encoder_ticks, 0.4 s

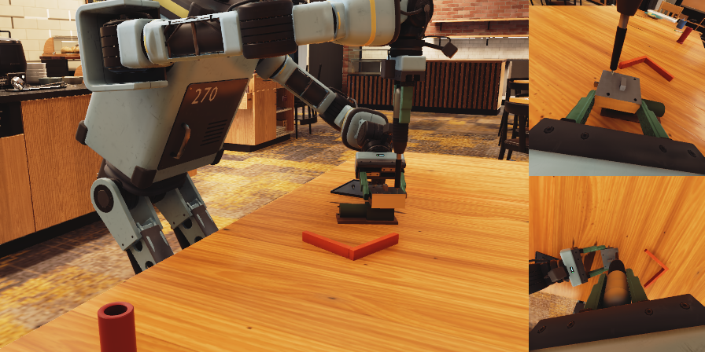R joints 121 6 -84 66 91 -98 28, 574 -11 233, -1 -1 -100, 52 -85 1, 32. L joints 70 37 -67 101 69 -28 163, 537 25 53, 38 -79 -47, -90 -44 1, 70. Torso joints 404. Base. Camera 853 -1081 369, -48 85 -24, 87 49 -1
3425,2116,1090,2794,3088,931,2370,32,2843,2471,1291,3192,2829,1732,3899,70,404,0,0,2048

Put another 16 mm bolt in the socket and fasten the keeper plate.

3424,2118,1091,2797,3088,933,2372,0,2842,2471,1292,3193,2828,1733,3900,60,404,0,0,2048
